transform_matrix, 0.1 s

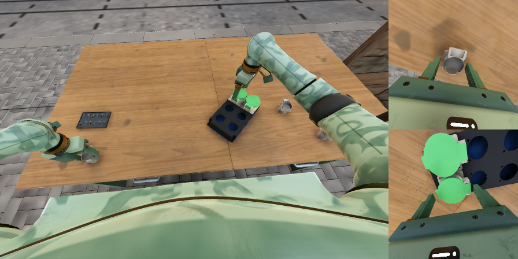R 562 -267 103, 0 0 -100, -70 72 0, 93. L 324 423 46, 1 0 -100, 20 -98 0, 60. Base. Camera 137 -6 574, 45 -4 -89, -9 -100 0
right matrix: -0.718 -0.696 -0.002 0.562 -0.696 0.718 -0.001 -0.267 0.002 0.001 -1.000 0.103; gripper: 0.093
left matrix: 0.979 0.203 0.007 0.324 0.203 -0.979 -0.003 0.423 0.006 0.004 -1.000 0.046; gripper: 0.060
base: 0.000 0.000 0.000

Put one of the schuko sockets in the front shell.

right matrix: -0.718 -0.696 -0.003 0.562 -0.696 0.718 -0.001 -0.267 0.003 0.002 -1.000 0.109
left matrix: 0.979 0.203 0.008 0.324 0.203 -0.979 -0.003 0.423 0.007 0.004 -1.000 0.047
